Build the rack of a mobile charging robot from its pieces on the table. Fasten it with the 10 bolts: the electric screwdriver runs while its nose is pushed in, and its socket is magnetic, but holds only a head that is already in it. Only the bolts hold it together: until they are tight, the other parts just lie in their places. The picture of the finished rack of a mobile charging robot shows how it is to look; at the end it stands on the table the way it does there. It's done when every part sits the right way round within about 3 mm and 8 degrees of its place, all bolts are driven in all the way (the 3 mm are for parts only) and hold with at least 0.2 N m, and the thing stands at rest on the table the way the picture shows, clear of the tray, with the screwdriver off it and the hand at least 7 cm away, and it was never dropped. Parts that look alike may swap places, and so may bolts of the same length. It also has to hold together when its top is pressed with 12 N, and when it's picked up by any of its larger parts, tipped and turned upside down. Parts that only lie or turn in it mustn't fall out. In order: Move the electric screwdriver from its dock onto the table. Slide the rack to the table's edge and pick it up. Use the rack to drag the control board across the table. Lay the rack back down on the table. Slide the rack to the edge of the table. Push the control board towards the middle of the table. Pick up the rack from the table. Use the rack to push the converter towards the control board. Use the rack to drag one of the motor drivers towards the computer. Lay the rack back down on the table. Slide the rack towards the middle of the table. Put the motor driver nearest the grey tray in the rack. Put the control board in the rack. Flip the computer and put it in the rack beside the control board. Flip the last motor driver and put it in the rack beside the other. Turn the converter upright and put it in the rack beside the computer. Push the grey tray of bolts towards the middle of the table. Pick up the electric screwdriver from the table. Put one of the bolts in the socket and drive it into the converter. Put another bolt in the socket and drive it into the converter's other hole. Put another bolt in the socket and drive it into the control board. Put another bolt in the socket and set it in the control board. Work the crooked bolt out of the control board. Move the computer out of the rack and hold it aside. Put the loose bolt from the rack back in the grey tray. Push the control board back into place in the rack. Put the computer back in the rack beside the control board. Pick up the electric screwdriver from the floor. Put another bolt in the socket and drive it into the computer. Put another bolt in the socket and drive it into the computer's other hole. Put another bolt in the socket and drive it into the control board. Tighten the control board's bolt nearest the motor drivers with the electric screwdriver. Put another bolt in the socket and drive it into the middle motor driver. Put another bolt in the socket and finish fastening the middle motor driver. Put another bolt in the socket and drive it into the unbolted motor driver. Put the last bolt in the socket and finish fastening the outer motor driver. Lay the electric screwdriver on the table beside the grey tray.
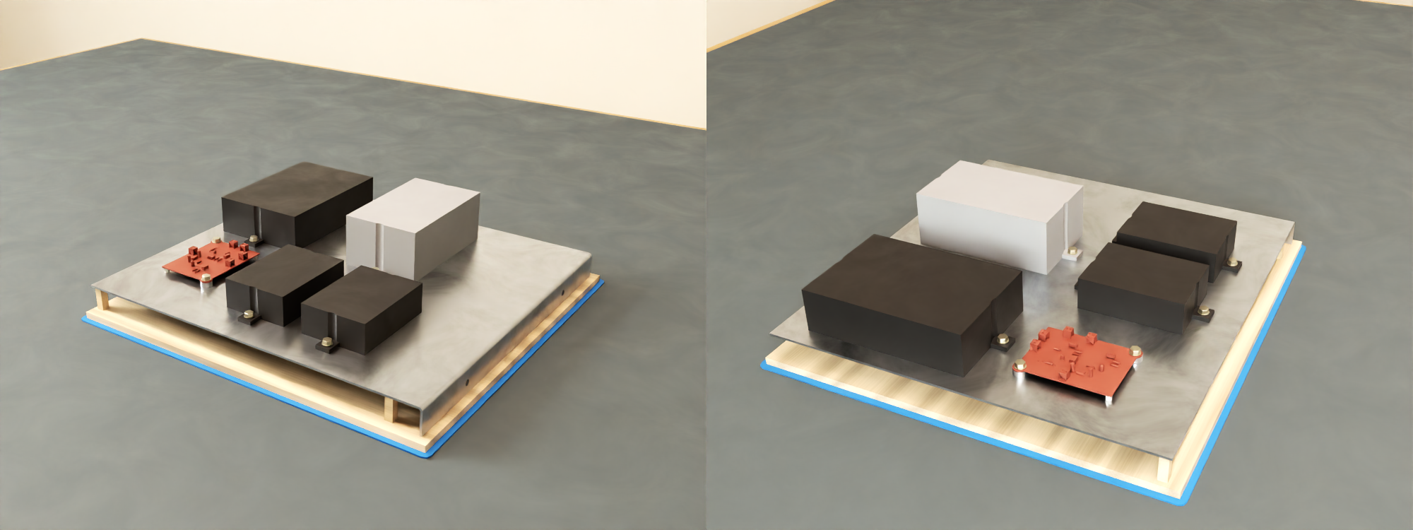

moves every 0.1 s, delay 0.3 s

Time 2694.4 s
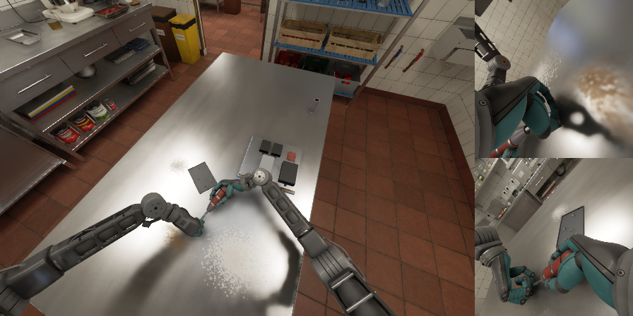C558 R477666301439531427437537569027t514524624i524565625m507566626r490543555e570639243 L459678279524594524425502566000t520461606i521449607m507455563r490457556e370607227 E501558

hold
hold
R498501497
R500500499
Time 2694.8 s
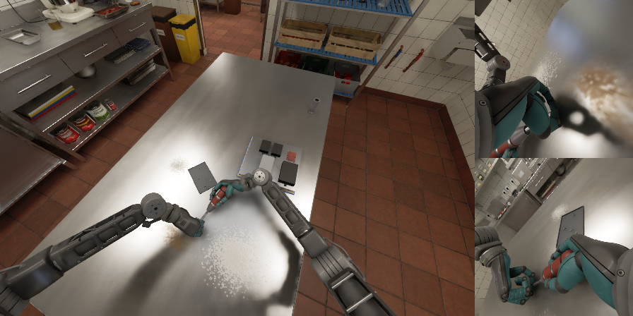C558 R477666301439531427437537569027t515524624i524565625m507566626r490543555e570639243 L459678279524594525425502566000t520461606i521449607m507455563r490457556e370607227 E501558

R501500500 Lt499497498i500503498
R501500501 Lt500499500i500501500
R501500501 Lt500502500i500498500
Lt500504500i500496500
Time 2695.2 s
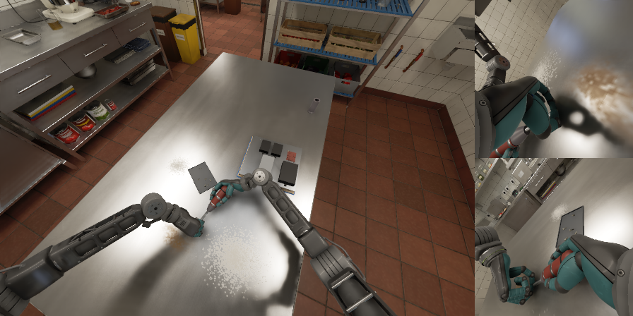C558 R477666301439531427437537569027t515524624i524565625m507566626r490543555e570639243 L459678279524594525425502566000t520461606i521449607m507455563r490457556e370607227 E501558

Lt500508500i500490500m500501502r500501502
Lt499505500i499490501m500501506r500501505
Lt498502500i497491501r500501505
Li498498501m499500506r500501505
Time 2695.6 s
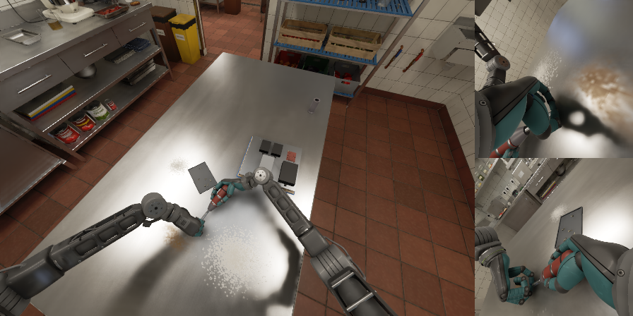C558 R478666302439530427437537568027t516524624i524565625m507566626r490543555e570638243 L460678279524594525425502566000t520463606i521448607m507455563r490457556e370607227 E501558

Lm499500505r500501504
Lm500500504r500502504
Li499501500m500500503r500501503
Rt503531489
